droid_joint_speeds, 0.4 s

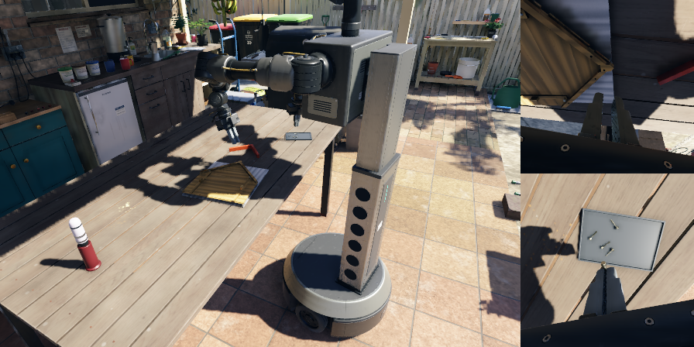R joints 86 31 -117 120 -71 -24 31, 423 -240 95, 11 -7 -99, -54 -84 0, 2. L joints 92 14 -119 77 -72 29 -27, 495 171 134, -39 -2 -92, 4 -100 1, 13. Torso joints 784. Base. Camera -474 1141 767, 56 -65 -51, -78 -63 -4

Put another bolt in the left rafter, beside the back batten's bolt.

[0.04, -0.26, -0.17, 0.33, 0.00, -0.80, -0.71, 1.00, -0.11, 0.00, 0.47, 0.13, 0.11, 0.03, 1.27, 0.88, 0.008, 0.000, 0.000, 0.000]
